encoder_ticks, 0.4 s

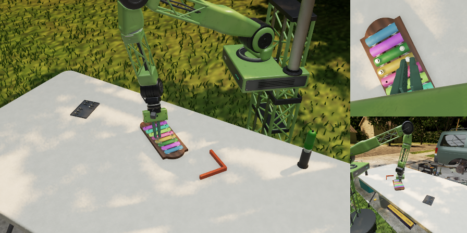R joints -15 61 134 -55 -32 -28, 583 252 30, -4 44 -90, 100 9 0, 8. Torso joints 791. Base. Camera 732 1566 1123, -14 -80 -59, -99 17 1
1873,2743,3572,1425,1685,1726,8,791,0,0,2048

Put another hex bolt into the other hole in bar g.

1873,2743,3569,1418,1689,1732,0,791,0,0,2048
